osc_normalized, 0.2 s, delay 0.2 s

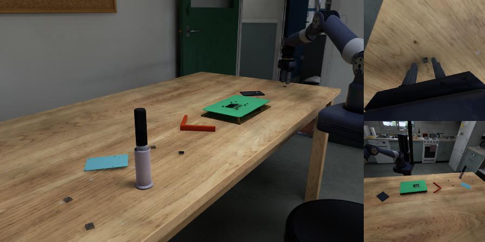R 654 -263 35, 0 0 -100, -95 30 0, 39. Base. Camera -510 1257 417, 78 -53 -33, -56 -83 -1

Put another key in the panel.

[-0.009, 0.001, -0.012, 0.001, 0.001, 0.558, 0.55, 0.000, 0.000, 0.000]
